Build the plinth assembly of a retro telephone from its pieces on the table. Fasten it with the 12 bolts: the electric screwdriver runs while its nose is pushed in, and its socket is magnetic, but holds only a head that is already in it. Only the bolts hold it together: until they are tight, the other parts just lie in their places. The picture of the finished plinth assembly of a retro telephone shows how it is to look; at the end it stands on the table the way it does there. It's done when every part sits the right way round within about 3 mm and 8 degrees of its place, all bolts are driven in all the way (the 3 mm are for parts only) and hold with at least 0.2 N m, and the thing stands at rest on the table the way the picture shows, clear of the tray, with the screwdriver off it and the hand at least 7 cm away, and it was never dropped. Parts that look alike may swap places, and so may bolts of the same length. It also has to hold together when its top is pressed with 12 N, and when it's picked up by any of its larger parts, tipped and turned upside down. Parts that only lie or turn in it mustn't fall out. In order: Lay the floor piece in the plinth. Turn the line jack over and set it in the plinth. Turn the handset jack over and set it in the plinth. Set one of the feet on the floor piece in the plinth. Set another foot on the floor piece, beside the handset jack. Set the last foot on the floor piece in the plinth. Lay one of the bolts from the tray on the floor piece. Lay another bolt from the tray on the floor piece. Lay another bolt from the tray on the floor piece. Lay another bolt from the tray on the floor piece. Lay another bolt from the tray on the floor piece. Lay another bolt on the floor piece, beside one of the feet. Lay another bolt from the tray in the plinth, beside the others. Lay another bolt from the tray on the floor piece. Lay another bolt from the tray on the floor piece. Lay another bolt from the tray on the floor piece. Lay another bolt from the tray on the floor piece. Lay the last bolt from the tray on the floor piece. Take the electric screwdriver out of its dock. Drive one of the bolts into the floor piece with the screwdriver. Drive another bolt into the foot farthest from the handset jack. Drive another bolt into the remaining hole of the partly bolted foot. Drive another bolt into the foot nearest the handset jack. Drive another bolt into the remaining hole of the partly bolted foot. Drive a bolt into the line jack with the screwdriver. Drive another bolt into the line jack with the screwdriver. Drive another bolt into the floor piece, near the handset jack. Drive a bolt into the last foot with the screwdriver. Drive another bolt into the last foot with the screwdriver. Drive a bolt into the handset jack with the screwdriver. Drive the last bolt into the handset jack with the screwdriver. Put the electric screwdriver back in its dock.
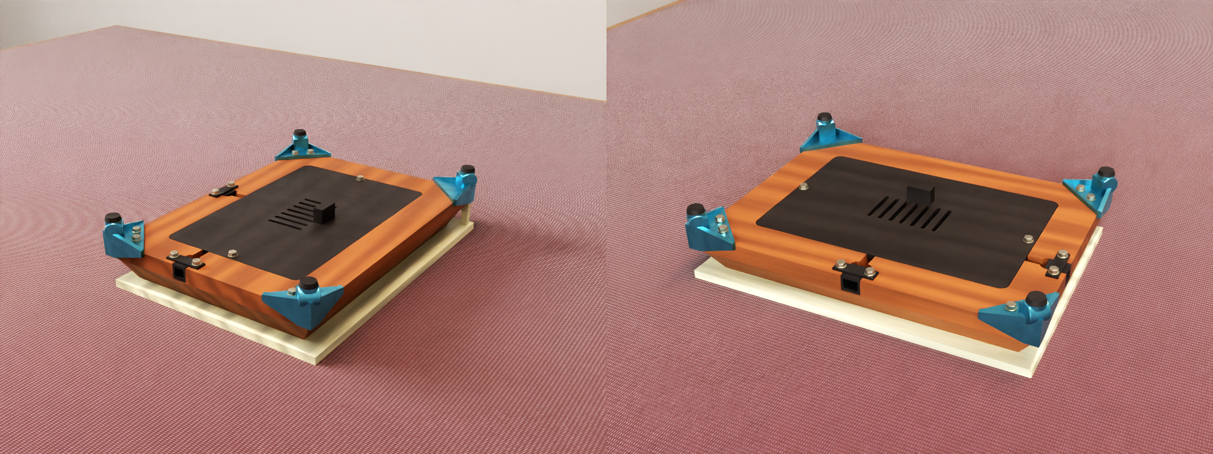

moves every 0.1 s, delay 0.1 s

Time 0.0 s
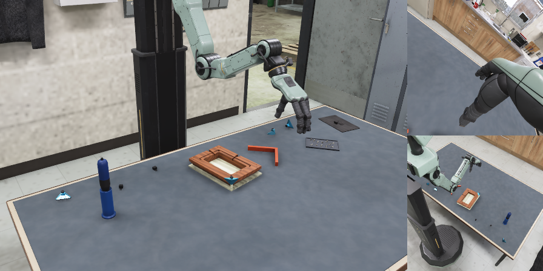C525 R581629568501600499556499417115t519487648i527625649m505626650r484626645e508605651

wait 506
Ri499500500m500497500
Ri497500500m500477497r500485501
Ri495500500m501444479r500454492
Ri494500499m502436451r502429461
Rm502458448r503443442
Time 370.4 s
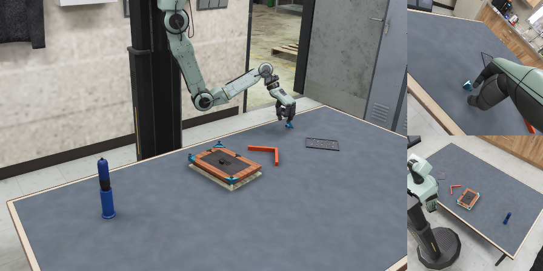C525 R605688706501600499575499434013t520534649i520579650m508552589r487549580e501662705

R504501504
R504498504
R504498504
R505498504
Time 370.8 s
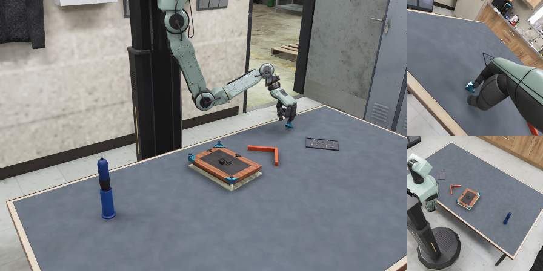C525 R607688708501600499575499434013t520534649i520579650m508552589r487549580e502662705

R505498504
R504498504
R504499504
R504500504
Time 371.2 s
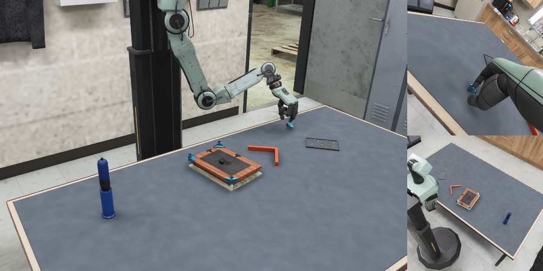C525 R609688710501600499575499434013t520534649i520579650m508552589r487549580e504661706

R504500504
R504500504
R504500503
R504501503
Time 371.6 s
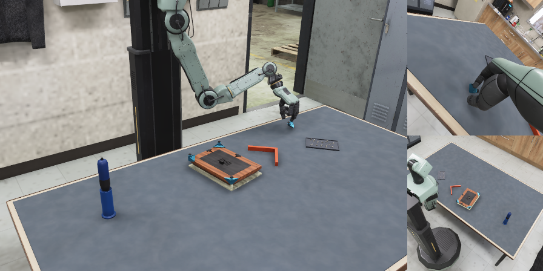C525 R611688712501600499575499434013t520534649i520579650m508552589r487549580e506660707

R504502503
R504502503
R504502503
R504502503
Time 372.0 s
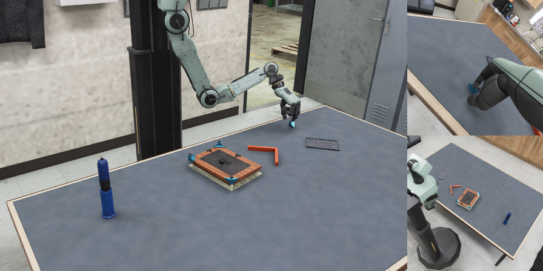C525 R613689713501600499575499434013t520534649i520579650m508552589r487549580e507660708

R504503503
R504503503
R503500503
R502495502
